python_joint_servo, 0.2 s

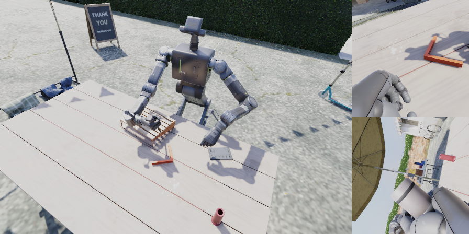R joints 59 -2 -16 29 117 -86 17, 570 43 250, -59 68 44, 69 71 -17, 0, tips 36 64 103, 20 35 72, 5 34 73, -9 29 69, -21 28 68. L joints 33 54 -24 97 72 -68 19, 499 296 97, -16 -36 -92, -98 16 11, 7, tips 17 -31 107, 18 -63 107, 6 -44 74, -10 -40 66, -21 -39 59. Torso joints 271. Base. Camera 1292 431 948, -70 -29 -65, -42 90 5
right.servo_j([1.038, -0.035, -0.275, 0.499, 2.044, -1.497, 0.295])
right.gripper.move(0.000)
right.move_thumb(0.036, 0.064, 0.103)
right.move_index(0.020, 0.035, 0.072)
right.move_middle(0.005, 0.034, 0.073)
right.move_ring(-0.009, 0.029, 0.069)
right.move_little(-0.021, 0.028, 0.068)
left.servo_j([0.578, 0.937, -0.422, 1.695, 1.256, -1.188, 0.331])
left.gripper.move(0.007)
left.move_thumb(0.017, -0.031, 0.107)
left.move_index(0.018, -0.063, 0.107)
left.move_middle(0.006, -0.044, 0.074)
left.move_ring(-0.010, -0.040, 0.066)
left.move_little(-0.021, -0.039, 0.059)
torso.move(0.271)
base.move(0.000, 0.000, 0.000)

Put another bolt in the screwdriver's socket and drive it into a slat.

right.servo_j([1.016, -0.006, -0.337, 0.593, 2.103, -1.449, 0.354])
right.move_thumb(0.034, 0.074, 0.097)
right.move_index(0.023, 0.045, 0.055)
right.move_middle(0.005, 0.041, 0.051)
right.move_ring(-0.010, 0.043, 0.051)
right.move_little(-0.022, 0.039, 0.048)
left.servo_j([0.493, 1.030, -0.405, 1.701, 1.251, -1.096, 0.089])
left.move_middle(0.006, -0.044, 0.073)
left.move_ring(-0.010, -0.041, 0.066)
